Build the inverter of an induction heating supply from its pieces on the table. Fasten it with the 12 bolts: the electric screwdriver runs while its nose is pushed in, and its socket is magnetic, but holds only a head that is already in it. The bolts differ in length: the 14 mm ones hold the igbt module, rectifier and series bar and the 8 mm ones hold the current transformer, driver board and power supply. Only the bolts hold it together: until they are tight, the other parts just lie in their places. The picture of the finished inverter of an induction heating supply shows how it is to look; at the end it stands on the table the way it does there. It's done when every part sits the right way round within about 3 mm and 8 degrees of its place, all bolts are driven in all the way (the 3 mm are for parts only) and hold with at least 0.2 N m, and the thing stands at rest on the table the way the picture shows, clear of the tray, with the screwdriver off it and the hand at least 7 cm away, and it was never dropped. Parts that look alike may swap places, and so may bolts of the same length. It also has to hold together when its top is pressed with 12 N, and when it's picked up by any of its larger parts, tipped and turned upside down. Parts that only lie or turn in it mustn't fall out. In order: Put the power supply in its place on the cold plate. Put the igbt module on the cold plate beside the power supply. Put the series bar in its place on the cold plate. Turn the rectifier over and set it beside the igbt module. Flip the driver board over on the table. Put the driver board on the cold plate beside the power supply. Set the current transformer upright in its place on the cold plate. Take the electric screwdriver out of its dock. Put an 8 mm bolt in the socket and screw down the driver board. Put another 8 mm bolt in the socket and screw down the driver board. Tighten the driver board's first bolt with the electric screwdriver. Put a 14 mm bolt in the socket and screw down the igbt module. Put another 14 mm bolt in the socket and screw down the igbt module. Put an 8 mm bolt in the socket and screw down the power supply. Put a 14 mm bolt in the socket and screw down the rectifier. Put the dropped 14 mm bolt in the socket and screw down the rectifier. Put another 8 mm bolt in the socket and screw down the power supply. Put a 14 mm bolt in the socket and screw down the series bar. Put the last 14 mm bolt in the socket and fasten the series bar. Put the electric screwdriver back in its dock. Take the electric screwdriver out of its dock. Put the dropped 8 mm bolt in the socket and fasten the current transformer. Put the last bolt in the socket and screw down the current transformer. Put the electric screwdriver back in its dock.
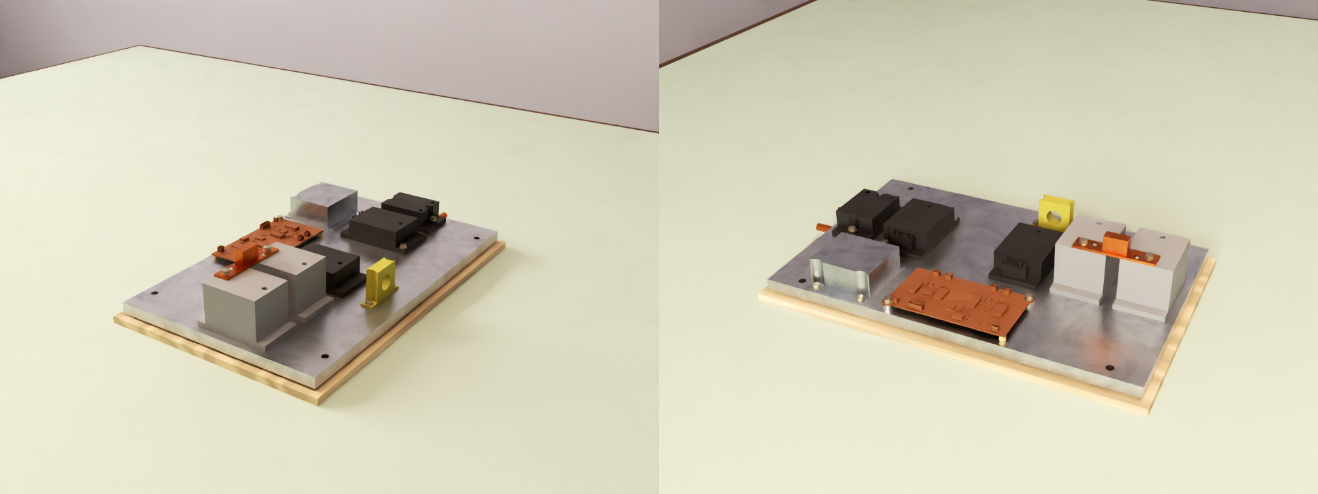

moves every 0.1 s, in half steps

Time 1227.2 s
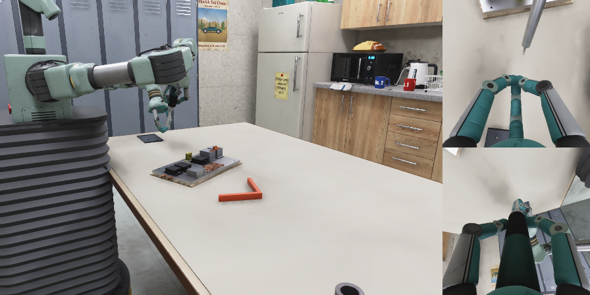C516 R452546586472579554413455521025t500477645i524512646m491510643e462510484 L436584613527584452461464415000t500504646i504498646m494496646e358535673

hold
hold
hold
hold
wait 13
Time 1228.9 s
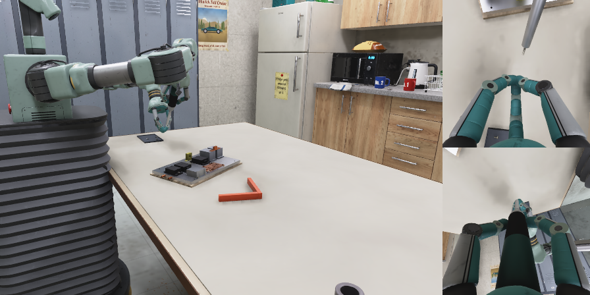C516 R452546586472579554413455521025t500477645i524512646m491510643e462510484 L436584613527584452461464415000t500504646i504498646m494496646e358535673

hold
hold
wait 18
R501494496498500499500 L495498504t500482489i478512483m523514482
R509494491497500498500 L491498509t500493495i489505492m512508491
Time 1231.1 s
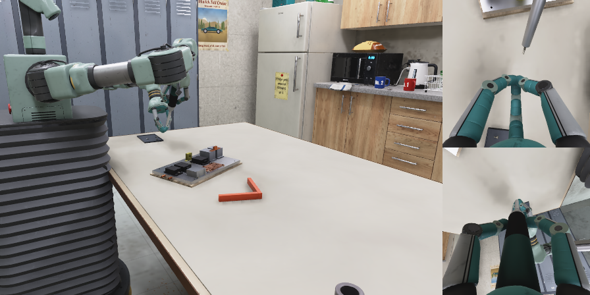C516 R452546586473580554413455522025t500477645i524512646m491510643e462510484 L436584613527584452461464415000t500504646i504498646m494496646e358535674

R521494483492500494500 L487498522503498502500t500504499i502498499m500500498
R534494475484500491500 L481498538505496506500t500505500i504497500m498499500
R553492466478500487500 L474498558510494510500t500509501i508494501m493496501
R569490458472500485500 L466502576516490516500t500515501i513491501m488493501
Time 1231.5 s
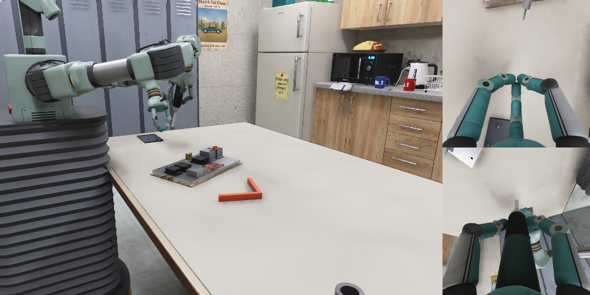C516 R459546582477585547411462525025t500477645i524512646m491510643e462507485 L433584620525586456464466413008t500513647i510494646m489494647e355534675

R583490448467500481500 L462504593522486521500
R592490442462500478500 L461506604527482524500
R597490439460500477500 L461508612530480526500
R600490438459500478500 L458508615534478529500
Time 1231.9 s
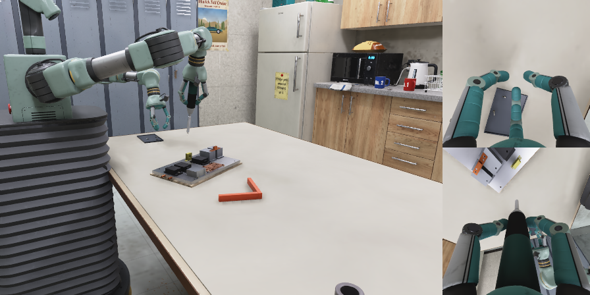C516 R472546574485594532408475530025t500477645i524512646m491510643e460499488 L428586634518593468475473407029t500523647i519488646m481489647e351528677

R592496442461500480500 L458508615537478528500
R583502448465500480500 L461510612536478525500
R569512458471500482500 L464514600533480523500
R553520466478500487500 L469520586528482520500
